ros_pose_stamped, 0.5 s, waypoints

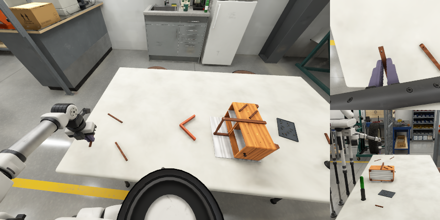R 522 423 75, 0 0 -100, 24 -97 0, 9. Base. Head 5 49. Camera 247 7 669, 65 6 -76, 9 -100 0
pose: {position: {x: 0.5217, y: 0.4234, z: 0.0746}, orientation: {x: -0.993, y: -0.120, z: -0.002, w: 0.002}}
gripper: {position: 0.0092}
base: {forward: 0.0000, left: 0.0000, turn_left: 0.000}
head: {pan: 0.094, tilt: 0.857}

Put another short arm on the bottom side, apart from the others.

pose: {position: {x: 0.5307, y: 0.2546, z: 0.1577}, orientation: {x: -0.983, y: -0.181, z: 0.000, w: -0.001}}
gripper: {position: 0.0089}
